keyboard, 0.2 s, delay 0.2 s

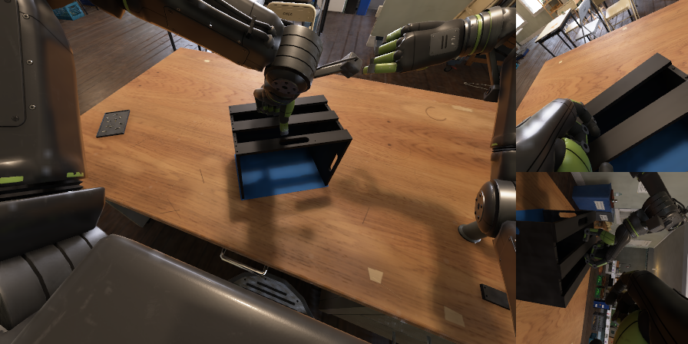R 260 216 443, -38 61 70, -91 -10 -41, 29, tips 16 16 107, 16 77 108, 6 44 74, -10 40 66, -21 39 59. L 53 315 381, 5 100 1, 18 0 -98, 22, tips 16 -21 107, 17 -71 107, 6 -45 64, -10 -42 57, -22 -42 52. Base. Camera 505, 0 81 59, 100 0 0

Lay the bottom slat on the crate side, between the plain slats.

L> r7 s1 z5 thumb 0 4 0 index 0 -3 0 middle 0 1 4 ring 0 1 4 little -1 1 2
